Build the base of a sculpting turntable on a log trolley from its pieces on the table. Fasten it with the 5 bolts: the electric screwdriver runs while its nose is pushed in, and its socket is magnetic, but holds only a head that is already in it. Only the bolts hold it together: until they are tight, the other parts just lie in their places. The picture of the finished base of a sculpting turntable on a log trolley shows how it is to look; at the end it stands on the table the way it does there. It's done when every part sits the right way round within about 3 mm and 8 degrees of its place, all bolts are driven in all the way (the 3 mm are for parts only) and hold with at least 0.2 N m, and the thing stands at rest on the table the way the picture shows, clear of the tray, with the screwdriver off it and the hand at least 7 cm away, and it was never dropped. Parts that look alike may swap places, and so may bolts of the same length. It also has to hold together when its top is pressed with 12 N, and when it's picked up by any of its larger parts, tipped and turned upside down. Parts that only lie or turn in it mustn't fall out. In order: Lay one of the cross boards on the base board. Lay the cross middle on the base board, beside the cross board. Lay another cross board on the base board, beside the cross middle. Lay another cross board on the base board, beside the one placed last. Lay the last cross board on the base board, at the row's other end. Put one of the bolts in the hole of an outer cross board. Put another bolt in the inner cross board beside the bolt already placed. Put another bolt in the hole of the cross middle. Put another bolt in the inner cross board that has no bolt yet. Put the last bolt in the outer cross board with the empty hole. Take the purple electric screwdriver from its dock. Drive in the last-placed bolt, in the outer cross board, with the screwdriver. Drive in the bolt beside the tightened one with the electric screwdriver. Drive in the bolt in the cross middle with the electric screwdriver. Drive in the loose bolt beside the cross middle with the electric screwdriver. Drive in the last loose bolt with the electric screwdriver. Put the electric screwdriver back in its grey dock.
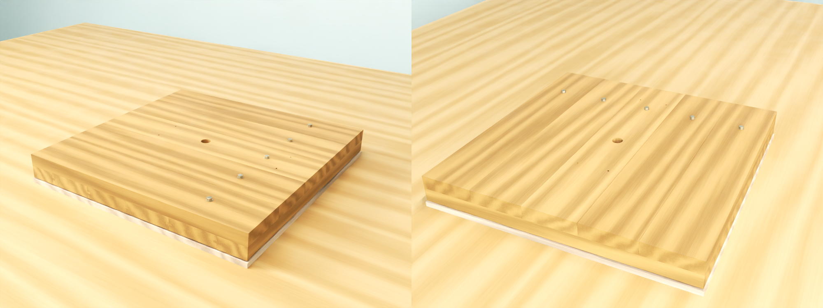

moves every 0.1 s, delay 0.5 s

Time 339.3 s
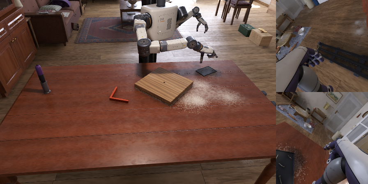C539 R634677566535593505593464506072t515488623i515606624m506543574r490540566l478539560e513649556 L672694754498600497412499548066t515494625i521413625m504413625r487412622l473411609e587692759

hold
hold
hold
hold
hold
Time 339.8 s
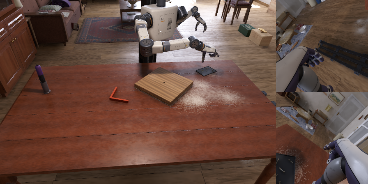C539 R637677568535593505593464508072t515488623i515606624m506543574r490540566l478539560e516649555 L670694756498600498411499546066t515494625i521413625m504413625r487412622l473411609e586692760

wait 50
R501502501500500501500
R502507504499499502500
R505515508499498505500t500510502i500490502
R508525513498497509500t500512502i500489502
R510533518497496512500t500513501i500487500
R511539522497495514500t500509497i500489493
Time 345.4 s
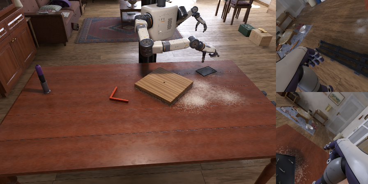C539 R637677568535593505593464508072t515488623i515606624m506543574r490540566l478539560e516649555 L670694757498600498411499546066t515494625i521413625m504413625r487412622l473411609e586692760

R511540523497495514500t500509491i500489487
R510540520496495514500t500511485i501489484
R508538516496495512500t500509485i501490489e528503511
R506535512497496510500t501511490i501490495
R504527508499498506500t501511496i501490499
